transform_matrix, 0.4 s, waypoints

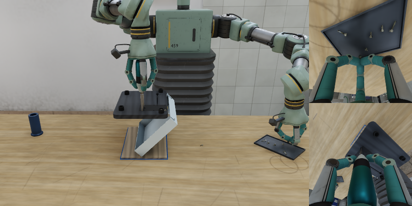R 616 -159 259, 0 2 -100, -99 -15 0, 22, tips 0 -19 146, 20 12 147, -13 9 146. L 553 381 20, -6 16 -99, -62 -78 -8, 0, tips 0 8 131, 7 -5 131, -7 -4 130. Base. Camera 1416 -90 515, -93 -4 -37, -4 100 -1
right matrix: 0.146 -0.989 -0.004 0.616 -0.989 -0.146 0.024 -0.159 -0.024 0.000 -1.000 0.259; gripper: 0.022; thumb: 0.000 -0.019 0.146; index: 0.020 0.012 0.147; middle: -0.013 0.009 0.146
left matrix: 0.784 -0.617 -0.065 0.553 -0.603 -0.783 0.156 0.381 -0.147 -0.083 -0.986 0.020; gripper: 0.000; thumb: 0.000 0.008 0.131; index: 0.007 -0.005 0.131; middle: -0.007 -0.004 0.130
base: 0.000 0.000 0.000

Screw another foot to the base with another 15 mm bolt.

right matrix: 0.146 -0.989 -0.013 0.615 -0.989 -0.146 0.022 -0.160 -0.024 0.010 -1.000 0.246; gripper: 0.008; thumb: 0.000 0.006 0.132; index: -0.012 -0.009 0.123; middle: 0.016 -0.010 0.122
left matrix: 0.786 -0.616 -0.058 0.554 -0.604 -0.784 0.145 0.381 -0.135 -0.078 -0.988 0.018; thumb: 0.000 0.007 0.131; index: 0.004 -0.002 0.129; middle: -0.005 -0.003 0.129
base: 0.000 -0.001 0.000
